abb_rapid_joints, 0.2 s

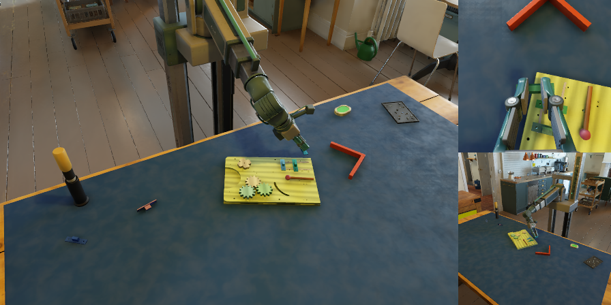R joints 5 74 59 50 39 -72 87, 626 85 87, 14 59 -79, 97 -23 0, 17. Torso joints 693. Base. Camera 1321 -543 872, -66 32 -67, 44 90 0
MoveAbsJ [5.2,74.0,58.5,50.0,39.2,-72.5,86.7], vmax, fine, tool0;
g_MoveTo 17.0;
Set_torso [693.5];
Set_base [0.0,0.0,0.0];

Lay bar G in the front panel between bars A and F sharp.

MoveAbsJ [9.2,73.0,51.9,43.5,38.9,-66.9,91.9], vmax, fine, tool0;
g_MoveTo 13.3;
Set_base [0.0,0.2,0.0];
